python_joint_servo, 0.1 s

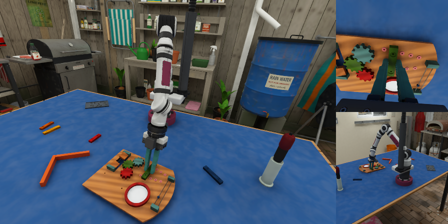R joints -20 40 114 -34 17 49, 409 115 31, 26 -4 -96, 11 99 -1, 16. Camera 786 292 485, -85 -28 -46, -34 94 7
arm.servo_j([-0.347, 0.691, 1.986, -0.587, 0.296, 0.860])
arm.gripper.move(0.016)

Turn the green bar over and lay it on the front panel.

arm.servo_j([-0.346, 0.695, 1.981, -0.586, 0.296, 0.859])
arm.gripper.move(0.031)
